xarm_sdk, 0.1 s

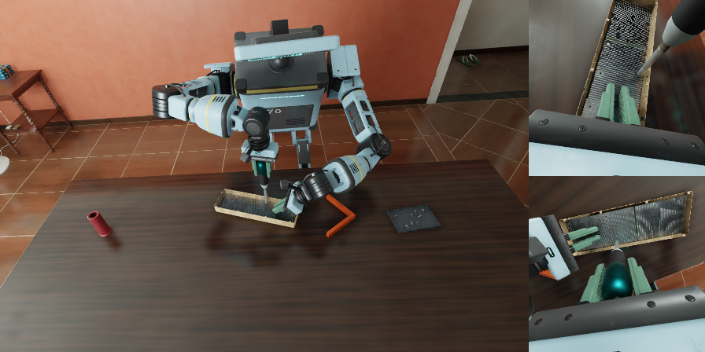R 481 -84 171, 1 0 -100, -27 -96 -1, 34. L 532 -43 36, -19 -68 -71, -96 27 0, 9. Base. Camera 1240 -22 887, -72 -5 -69, 0 100 -8
right.set_servo_cartesian([481.4, -83.6, 170.6, -179.6, -0.3, -15.7])
right.set_gripper_position(266)
left.set_servo_cartesian([531.8, -42.6, 36.3, -180.0, -45.0, -105.8])
left.set_gripper_position(73)
base.move(0.0, 0.0, 0.0)

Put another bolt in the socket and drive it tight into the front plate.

right.set_servo_cartesian([481.5, -83.5, 170.6, -179.7, -0.3, -15.7])
right.set_gripper_position(152)
left.set_servo_cartesian([531.7, -42.6, 36.4, -180.0, -45.0, -105.8])
left.set_gripper_position(75)
